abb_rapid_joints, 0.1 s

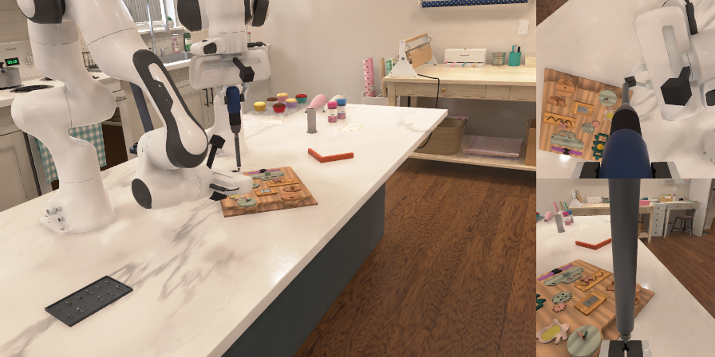R joints -27 19 21 146 90 74 -163, 487 -214 153, 21 97 -15, 98 -21 0, 2. L joints 29 33 34 74 -18 78 30, 489 -201 349, 0 0 -100, -53 -85 0, 35. Camera 1167 -1151 567, -50 80 -35, 86 51 -6
T_ROB_R: MoveAbsJ [-27.5,18.8,21.4,145.6,90.3,74.1,-163.0], vmax, fine, tool0;
T_ROB_R: g_MoveTo 1.6;
T_ROB_L: MoveAbsJ [28.5,33.2,33.8,74.4,-18.3,77.8,29.7], vmax, fine, tool0;
T_ROB_L: g_MoveTo 34.5;

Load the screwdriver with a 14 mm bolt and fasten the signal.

T_ROB_R: MoveAbsJ [-27.3,18.4,21.6,145.8,90.7,74.0,-162.7], vmax, fine, tool0;
T_ROB_R: g_MoveTo 0.1;
T_ROB_L: MoveAbsJ [28.5,33.1,33.8,74.3,-18.3,77.9,29.7], vmax, fine, tool0;
T_ROB_L: g_MoveTo 24.6;
